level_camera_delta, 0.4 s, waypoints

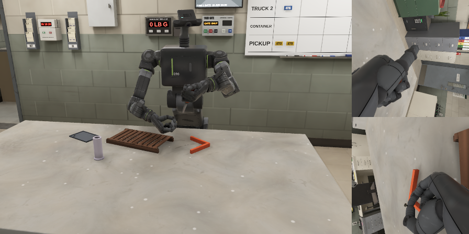R 4 500 1431, 100 -10 -1, 7 70 -72, 0, tips 17 39 106, 19 52 108, 7 45 63, -10 43 56, -22 41 51. L 3 265 1230, -96 -28 -7, 12 -59 80, 0, tips 68 -94 80, 21 -39 70, 5 -32 61, -11 -31 60, -28 -41 71. Base. Camera 618, 0 31 95, 100 1 0

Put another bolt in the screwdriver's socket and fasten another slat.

R524496494497498492500t501504498i501495497m500500500r500500500l500500500 L500500500500500499500t497499500i500498495m500496496r500497496l500499498 B500500500
